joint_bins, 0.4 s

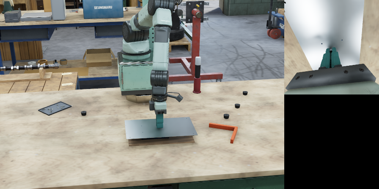R joints -18 55 -14 104 28 25 75, 470 29 55, 0 0 -100, 100 -2 0, 7. Camera 2013 -197 838, -92 9 -38, 10 99 -2

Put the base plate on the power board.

128 128 127 127 128 129 129 0
